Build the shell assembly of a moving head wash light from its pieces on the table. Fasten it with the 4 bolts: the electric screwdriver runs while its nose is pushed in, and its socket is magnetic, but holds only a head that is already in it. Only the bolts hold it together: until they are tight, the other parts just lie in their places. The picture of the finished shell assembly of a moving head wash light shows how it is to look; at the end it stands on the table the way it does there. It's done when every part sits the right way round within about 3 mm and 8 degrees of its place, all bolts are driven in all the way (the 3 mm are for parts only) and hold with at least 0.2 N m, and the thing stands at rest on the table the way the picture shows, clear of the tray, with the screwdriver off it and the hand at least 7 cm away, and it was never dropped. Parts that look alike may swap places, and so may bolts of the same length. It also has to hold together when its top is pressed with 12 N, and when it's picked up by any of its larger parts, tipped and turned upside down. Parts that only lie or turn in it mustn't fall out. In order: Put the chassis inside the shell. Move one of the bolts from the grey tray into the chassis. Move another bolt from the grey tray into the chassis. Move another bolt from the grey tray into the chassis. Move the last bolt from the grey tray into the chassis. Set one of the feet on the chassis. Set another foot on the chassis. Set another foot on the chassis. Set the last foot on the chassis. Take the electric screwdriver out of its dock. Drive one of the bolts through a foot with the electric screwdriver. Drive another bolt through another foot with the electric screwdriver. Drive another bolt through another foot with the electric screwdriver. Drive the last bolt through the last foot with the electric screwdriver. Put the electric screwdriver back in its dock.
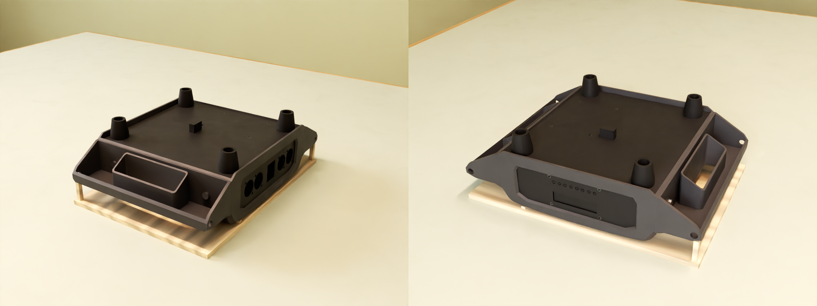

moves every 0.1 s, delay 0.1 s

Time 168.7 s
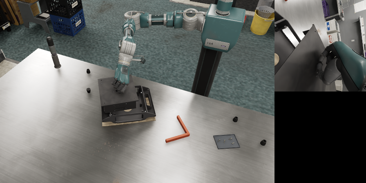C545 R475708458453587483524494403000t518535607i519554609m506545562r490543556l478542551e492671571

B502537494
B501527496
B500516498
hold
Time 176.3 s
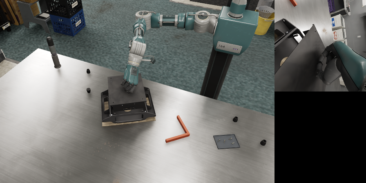C545 R484711462453588493518502402000t518536607i519554609m506545562r490543556l478542551e509670570

R502503500500499501500
R502502500
R502502500500500501500
R502503499
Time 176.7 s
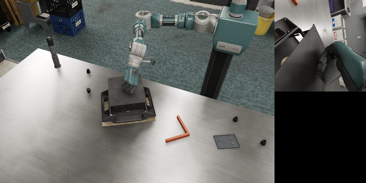C545 R484713462452588493519502402000t518536607i519554609m506545562r490543556l478542551e509670570

R502504499
R502504500
R502504501
R502502501
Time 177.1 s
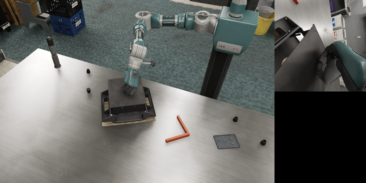C545 R484715462452587493518502402000t518536607i519554609m506545562r490543556l478542551e509671570

R502500500
R502499499
R502499498499500500500
R502498498
